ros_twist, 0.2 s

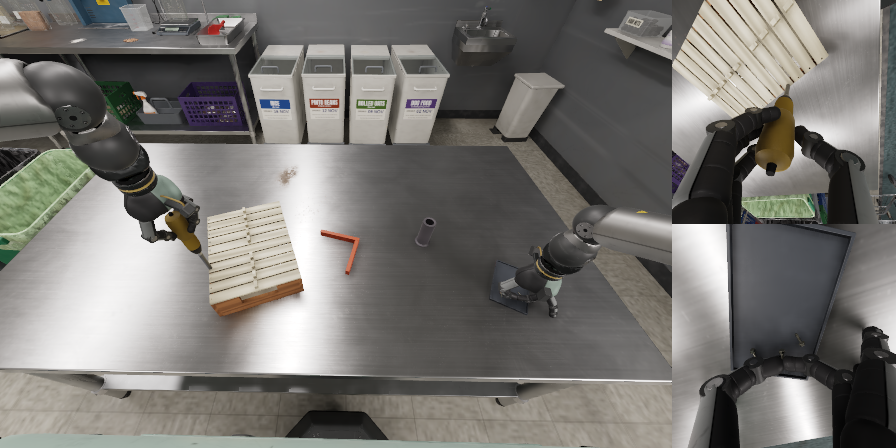R 471 -490 11, 0 1 -100, -24 -97 0, 0, tips 0 -9 129, 23 90 139, 0 5 130, -23 89 140. L 502 355 256, 15 7 -99, -90 43 -11, 30, tips 0 19 144, 23 -13 144, 0 -29 146, -23 -14 145. Base. Camera 134 -1 696, 66 1 -75, 2 -100 0

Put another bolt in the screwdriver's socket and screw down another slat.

right_twist: {linear: {x: -0.019, y: 0.037, z: 0.044}, angular: {x: 0.02, y: 0.01, z: -0.35}}
right_gripper: {position: 0.000}
right_thumb: {thumb_x: 0.000, thumb_y: 0.000, thumb_z: 0.000}
right_index: {index_x: 0.000, index_y: -0.017, index_z: 0.011}
right_middle: {middle_x: 0.000, middle_y: 0.000, middle_z: 0.000}
right_ring: {ring_x: 0.000, ring_y: -0.026, ring_z: 0.015}
left_twist: {linear: {x: -0.101, y: 0.046, z: -0.013}, angular: {x: -0.26, y: -0.57, z: 0.00}}
left_gripper: {position: 0.015}
left_thumb: {thumb_x: 0.000, thumb_y: 0.000, thumb_z: 0.000}
left_index: {index_x: 0.000, index_y: 0.000, index_z: 0.000}
left_middle: {middle_x: 0.000, middle_y: 0.000, middle_z: 0.000}
left_ring: {ring_x: 0.000, ring_y: 0.000, ring_z: 0.000}
cmd_vel: {linear: {x: 0.000, y: 0.000}, angular: {z: 0.00}}
